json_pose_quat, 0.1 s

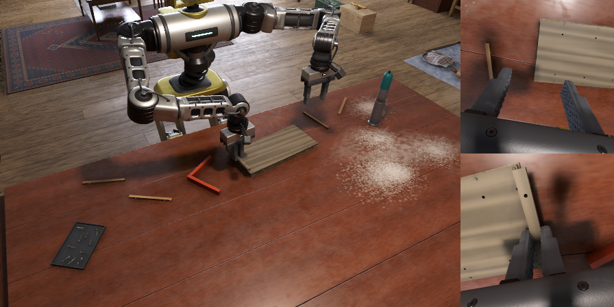R 380 4 47, 0 0 -100, 12 -99 0, 10. L 360 319 182, 0 0 -100, 0 -100 0, 59. Base. Camera 1241 -427 880, -69 32 -65, 43 90 -1
{"right": {"position": [0.380, 0.004, 0.047], "rotation": [0.002, -0.998, -0.062, 0.002], "gripper": 0.010}, "left": {"position": [0.360, 0.319, 0.182], "rotation": [0.000, 1.000, -0.001, 0.001], "gripper": 0.059}, "base": [0.000, 0.000, 0.000]}

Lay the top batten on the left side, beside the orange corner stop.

{"right": {"position": [0.381, 0.005, 0.046], "rotation": [0.002, -0.998, -0.064, 0.002], "gripper": 0.000}}
